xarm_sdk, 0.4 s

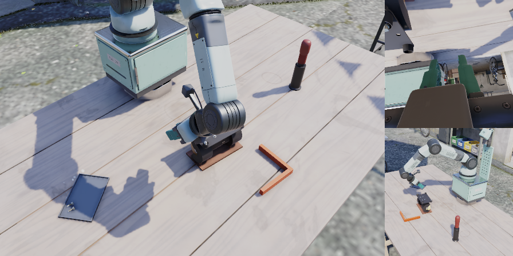R 385 -196 154, -71 -3 -70, 4 -100 0, 30. Camera 879 -612 814, -51 49 -71, 70 71 -1
arm.set_servo_cartesian([384.9, -195.9, 154.2, 179.7, 45.3, 2.1])
arm.set_gripper_position(270)

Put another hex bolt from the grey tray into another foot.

arm.set_servo_cartesian([378.0, -237.8, 148.0, 180.0, 38.5, -14.3])
